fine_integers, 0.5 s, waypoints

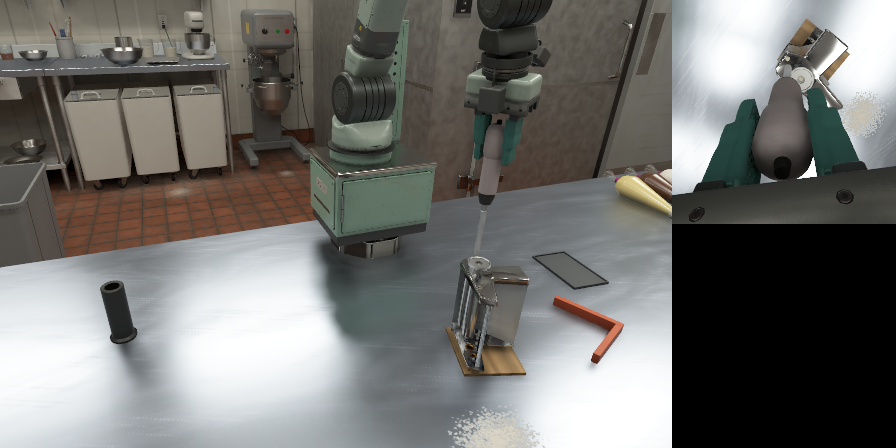R 412 19 366, -8 12 -99, 88 48 -1, 35. Camera 975 -466 579, -84 32 -44, 35 94 1
41240,1902,36612,-15433,-25889,-960,3517

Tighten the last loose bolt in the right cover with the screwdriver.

41193,2006,36429,-15542,-25826,-972,109
